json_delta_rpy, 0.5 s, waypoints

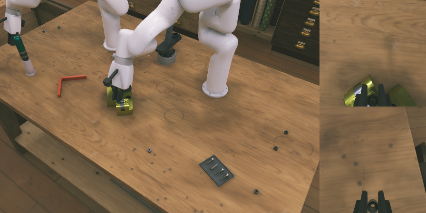R 428 -748 69, 42 -5 -91, -13 -99 -1, 15. L 446 44 100, 42 4 -91, 9 -100 0, 15. Camera 1063 694 947, -57 -39 -72, -57 82 1

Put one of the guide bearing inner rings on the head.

{"right": {"position": {"x": 0.1, "y": 0.0, "z": 0.0}, "grip": 0.09}, "left": {"position": {"x": 1.4, "y": 0.2, "z": -8.5}, "rotation": {"roll": 0.0, "pitch": 0.0, "yaw": -0.1}, "grip": 0.09}}
